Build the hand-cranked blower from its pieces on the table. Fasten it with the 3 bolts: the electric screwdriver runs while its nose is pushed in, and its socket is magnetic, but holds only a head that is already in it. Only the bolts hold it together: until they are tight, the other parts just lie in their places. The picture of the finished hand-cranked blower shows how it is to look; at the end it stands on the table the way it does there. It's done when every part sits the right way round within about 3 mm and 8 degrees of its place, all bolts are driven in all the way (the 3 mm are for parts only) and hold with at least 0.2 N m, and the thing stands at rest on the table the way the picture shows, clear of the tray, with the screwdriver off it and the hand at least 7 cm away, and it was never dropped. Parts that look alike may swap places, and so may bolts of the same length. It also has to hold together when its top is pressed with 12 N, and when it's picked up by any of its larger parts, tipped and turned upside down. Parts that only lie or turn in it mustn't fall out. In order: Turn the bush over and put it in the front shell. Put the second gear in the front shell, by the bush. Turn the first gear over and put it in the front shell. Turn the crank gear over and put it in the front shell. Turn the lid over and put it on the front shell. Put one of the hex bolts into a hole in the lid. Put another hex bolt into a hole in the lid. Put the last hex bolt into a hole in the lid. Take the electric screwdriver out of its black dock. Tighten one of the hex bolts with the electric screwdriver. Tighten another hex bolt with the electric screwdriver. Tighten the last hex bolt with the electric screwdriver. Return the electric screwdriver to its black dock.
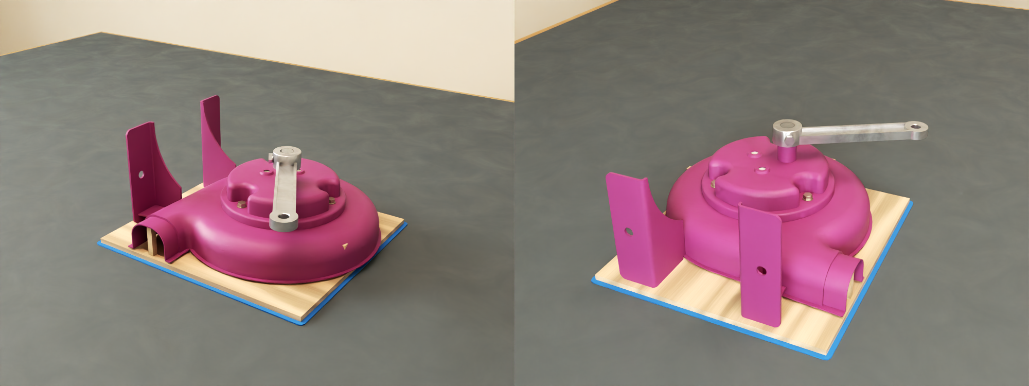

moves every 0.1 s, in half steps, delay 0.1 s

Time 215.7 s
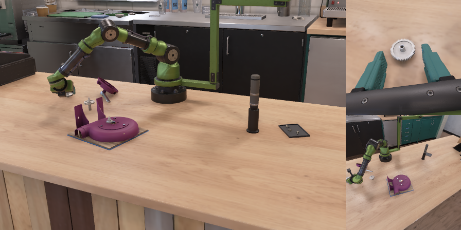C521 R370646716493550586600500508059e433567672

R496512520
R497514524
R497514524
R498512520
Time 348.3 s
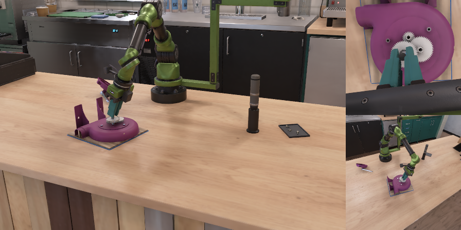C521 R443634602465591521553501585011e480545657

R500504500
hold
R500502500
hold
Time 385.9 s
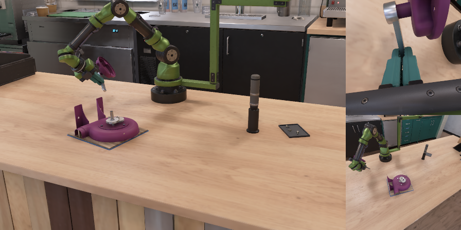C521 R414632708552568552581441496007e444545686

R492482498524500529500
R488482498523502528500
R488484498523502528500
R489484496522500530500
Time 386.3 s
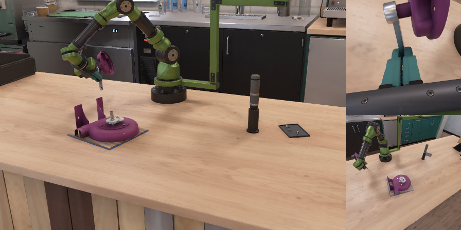C521 R412628708538567563591461486007e450541683

R490488497521500532500
R492490498519502531500
R492490498519502533500
R490490497517500533500
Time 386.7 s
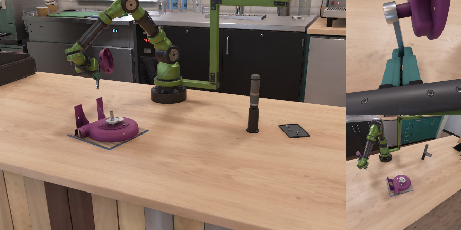C521 R410626708523564573597486481007e455540680

R489490496517500533500
R489490496516500535500
R489494496514498534500
R489496496512498535500
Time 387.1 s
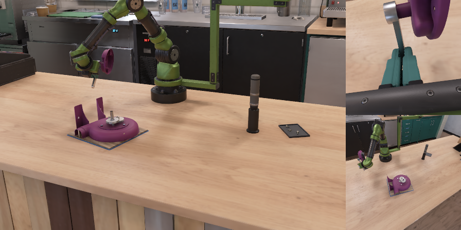C521 R408624707507559580597514481007e459538677

R490498497512498535500
R490500497510498535500
R490500497509498537500
R491498495508498536500
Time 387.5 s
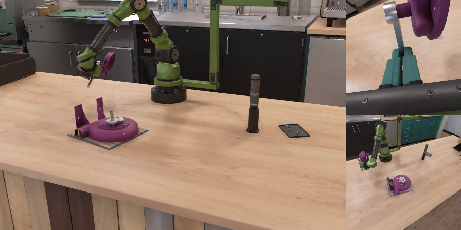C521 R406624706491552585590540485007e463538674

R491500495508496536500
R489502494508496536500
R489504494506494535500
R491504495503494537500
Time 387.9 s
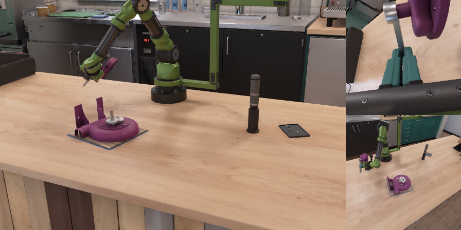C521 R404624705475543587576564489007e466539670

R492506493501494536500
R492508493501494536500
R492510493501492536500
R492510493499492535500
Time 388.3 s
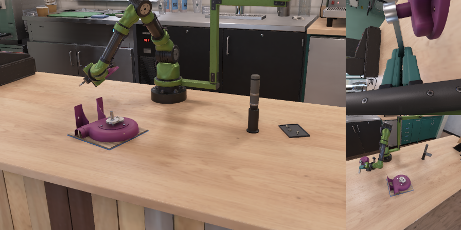C521 R402626704460534585556583493007e468542665

R492512493497490535500
R492516491497490535500
R490518491495490534500
R490520491495488534500
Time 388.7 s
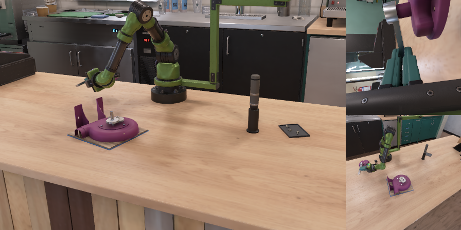C521 R400629702446523581533594495007e469547659

R492520491496488532500
R494522494495490530500
R495524496495492522500
R496528499498496512500
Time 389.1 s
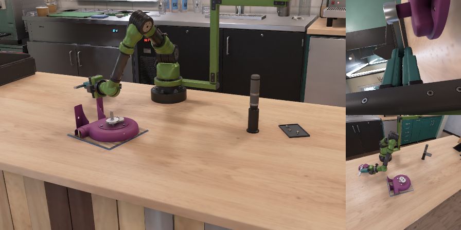C521 R398634701436512576510599493007e469556651

R498528499
R500526500
R500518500
R499512502
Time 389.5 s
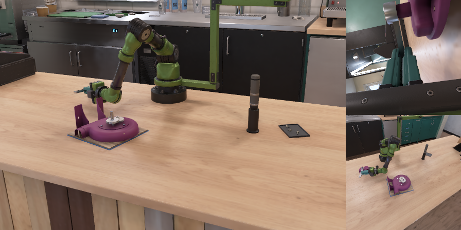C521 R397639701435510575507599492007e468563647

R499506502
R500504500
R500502500502500501500
hold
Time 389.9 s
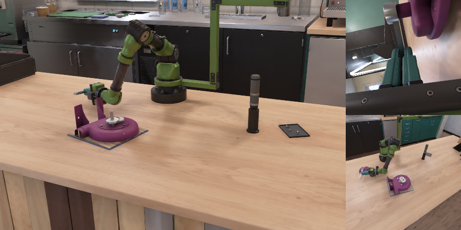C521 R397641701435511575507599492007e467565646

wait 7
R500500500500500500515
R502500501500498500513
hold
R500500500500500500500
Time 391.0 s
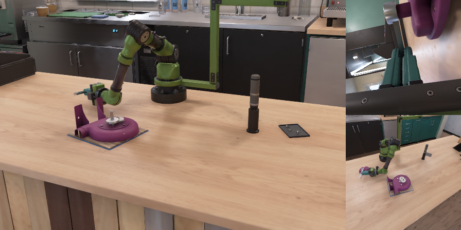C521 R397641701434510575506599492007e467565646

R500502500
R500504500
R500504500
R500504500
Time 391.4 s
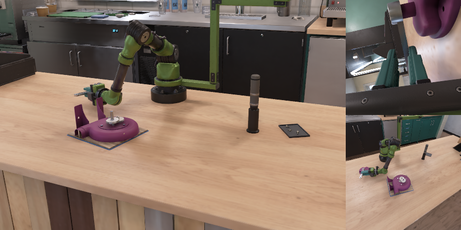C521 R397641701434510575506599492020e467565646

hold
R503500497
R507498492
R513494485
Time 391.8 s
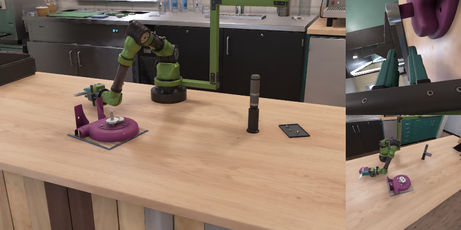C521 R398642701434510575506599492020e467566646

R519488479
R523486474
R522488476
R519494481
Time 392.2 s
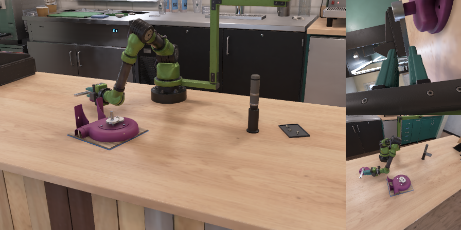C521 R401640696434510575507599492020e471563646

R512496489
R506498495
hold
hold
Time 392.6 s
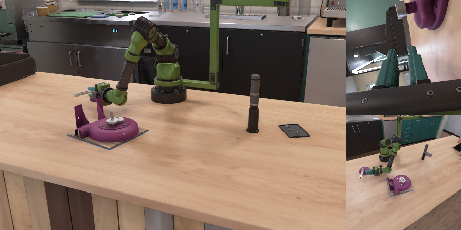C521 R404639694434510575507599492020e473562646

hold
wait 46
R500500500498500499512
R499500502497500497500
R498498506492500493500
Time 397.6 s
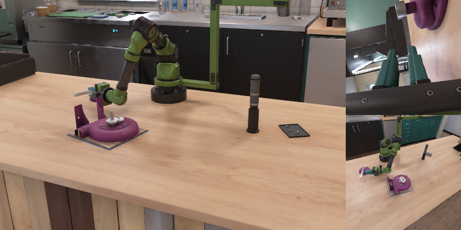C521 R404639694434511575507599491020e473561646

R498494508485500487500
R497490510480500483500
R496488511475500480500
R496488511474500477500
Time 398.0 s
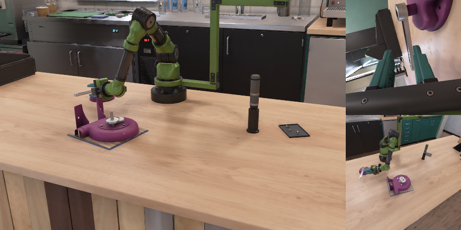C521 R404637696436526572517596480032e472553652

R498490512472500476500
R498492514472500476500
R498494514474500477500
R498494514474502477500
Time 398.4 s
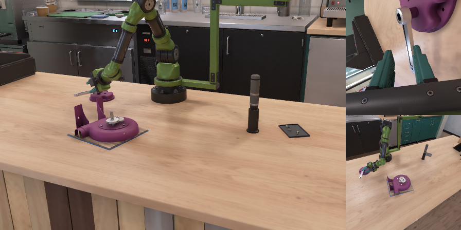C521 R403635698443551564533586461032e471538668

R500494515472502476500
R498494512472500476500
R499496510474500477500
R499496508474500477500
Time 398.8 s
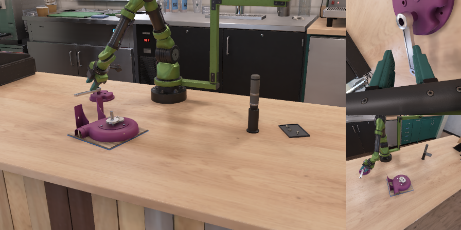C521 R403634701454572552547569445032e472530684

R499496508472500476500
R501498511472500476500
R501498511474500475500
R503498511474500475500
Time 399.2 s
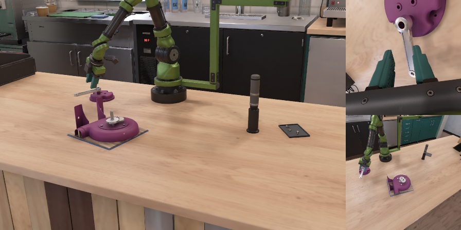C521 R403634703468588535556547432032e473527695

R505500512472500476500
R503500509472500476500
R504500508474500477500
R502502507476500478500
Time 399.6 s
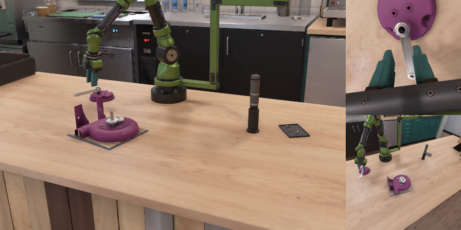C521 R403633706485597517562522425032e471526701

R502502507477500480500
R501502504481500486500
R501500504488500490500
R501502503494500494500
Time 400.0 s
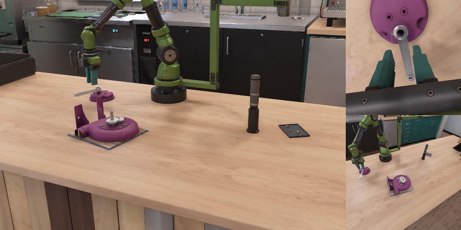C521 R404633707497600501564503423032e466527704

hold
hold
hold
hold
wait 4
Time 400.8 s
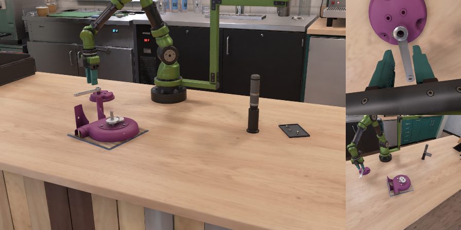C521 R404634707499600500564500423032e465528705

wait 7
R500506500
R500518500
R500528500
R500530500
R501526498
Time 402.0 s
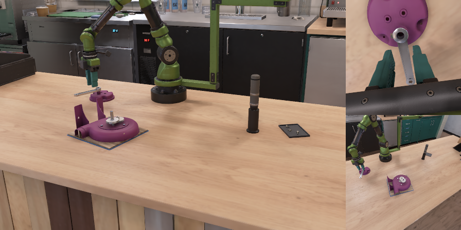C521 R404637707499600500564500423032e463529704

R501520498
R500516500
R500512500
R500512500
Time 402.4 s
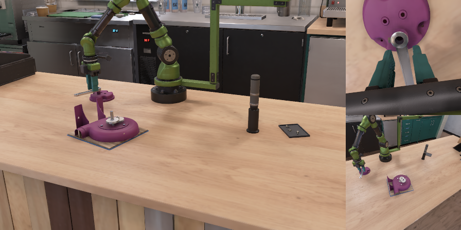C521 R404642707500600500564500423032e460530704

R500514500
R499510502500500500468
R499504502
hold
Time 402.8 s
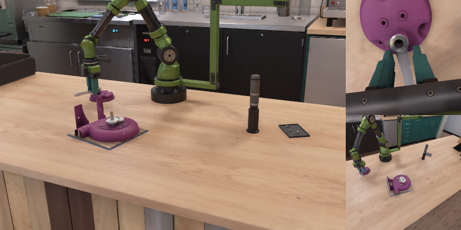C521 R404644707500600500564500423032e458531704

hold
hold
hold
hold
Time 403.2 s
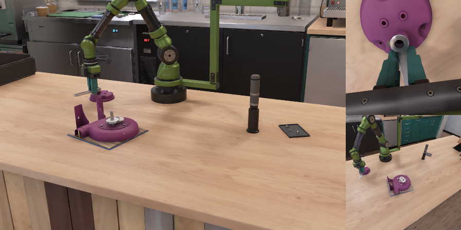C521 R404644707499600500564500423018e458531704

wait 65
R500498500
R502494501
R502484501
R500474500
R499464496
R502458488500498500500
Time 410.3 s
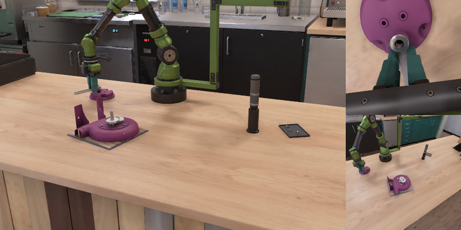C521 R404642707499600500564500423018e460530704

R502454475500494500500
R502450461501492498500
R504446442501488498500
R508444423500484500500
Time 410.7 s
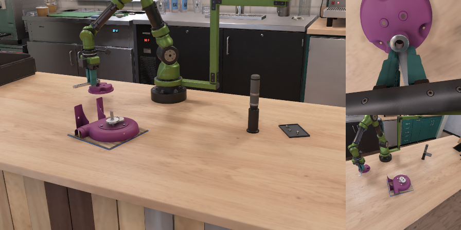C521 R404632702500600500566500425018e467527704

R511446411500482500500
R511452405500482500500
R511458405500482500500
R517462407500480500500
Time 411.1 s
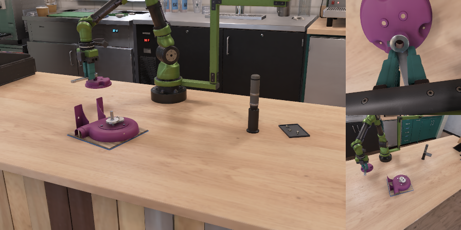C521 R406621684500600500575500434018e472526702

R522466404498480499500
R523470400498480499500
R526476399500482500500
R529480396500482500500
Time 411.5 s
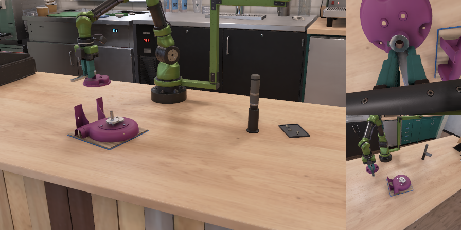C521 R411613663500600500584500446018e473526698

R533484395497480501500
R534486398497480501500
R538488401500482500500
R543492403500480500500
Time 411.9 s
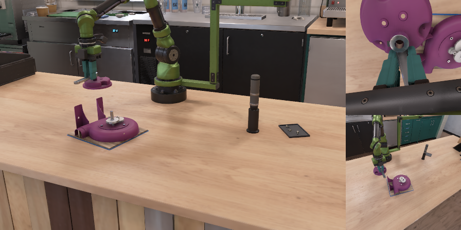C521 R417610641499600499591500458018e472528692

R549498404500480500500
R553504406500482500500
R553508404498482499500
R552512407498482499500
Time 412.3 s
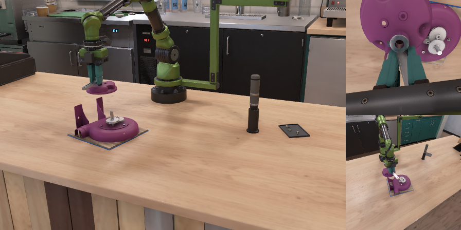C521 R428609620499600500596500471018e470531682

R550520415500482500500
R549526423499484502500
R543532438497486501500
R529536455498490499500
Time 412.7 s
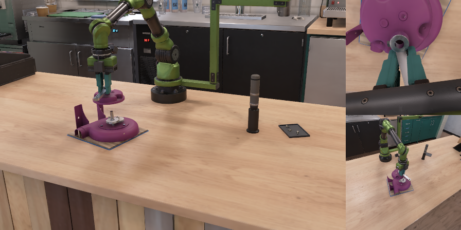C521 R439613602499600500599501484018e469537671

R515536473
R504532489500498500500
R498524499
R497516503
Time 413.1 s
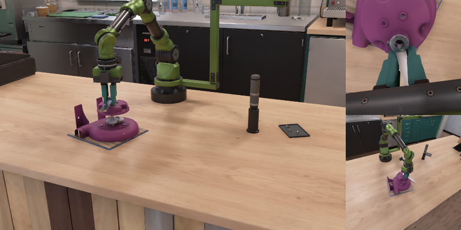C521 R443621595499600499599501489018e469541665

R497508501
hold
hold
hold
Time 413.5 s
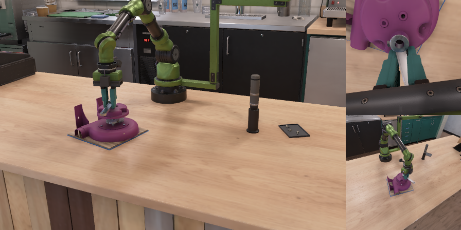C521 R442624595499600499599501489018e468542665

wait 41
R499502502
R497506501
R496508501
R496508499
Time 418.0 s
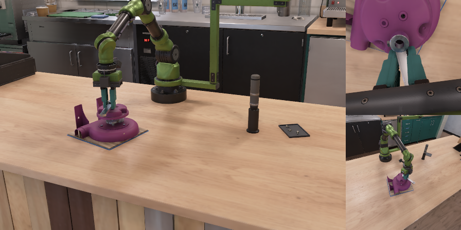C521 R442625595499600499599501489018e468542665

R498506499
R500504500
R500504500
R500504500
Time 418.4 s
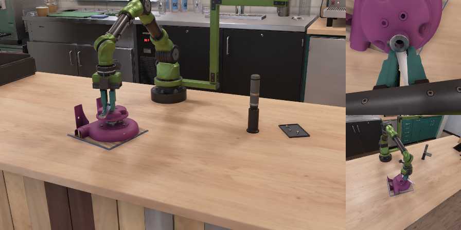C521 R442626595499600499599501489018e468543665

hold
R497500501
R497502501
R500504500
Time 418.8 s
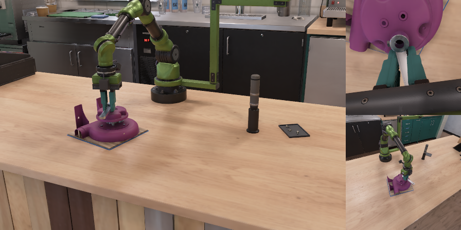C521 R441627595499600499599501489018e467543664

R502504501
R504504501
R504506501
R504506501
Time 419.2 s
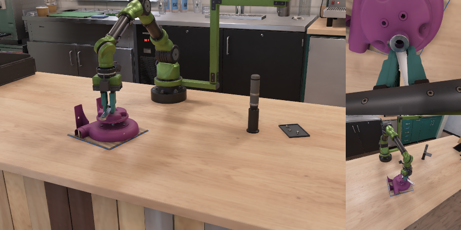C521 R442628595499600499599501489018e467543664

R502506501
R502508501
R502510501
R500510500
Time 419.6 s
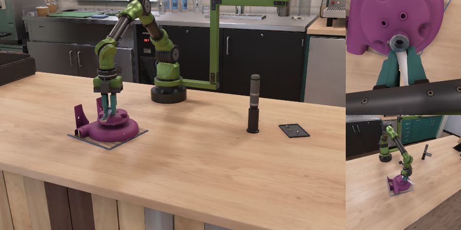C521 R442630595499600499599501489018e467543664

R500508500
R500508500
R499508502
R499506502
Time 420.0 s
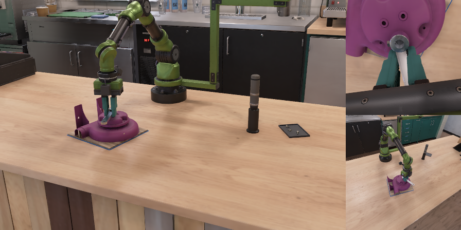C521 R442632595499600499599501489018e467544663

R499504502
R500504500
R500504500
hold
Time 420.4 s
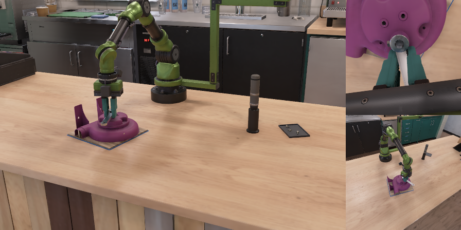C521 R442633595499600499599501489018e467544663

hold
hold
Re510500495
hold
hold
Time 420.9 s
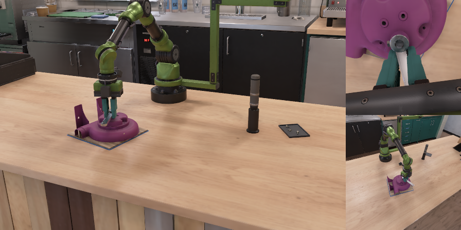C521 R442633595499600499599500489018e468544663

hold
hold
hold
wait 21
R499500497502500501500
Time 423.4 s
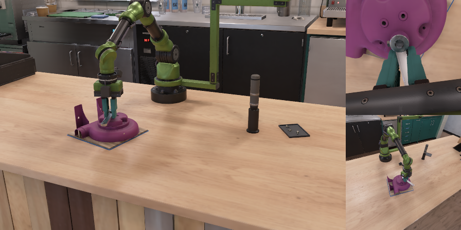C521 R442633595499600499599501489018e468544662

R499500496504502499500
R499502496
R501502498504500499500
R501502498
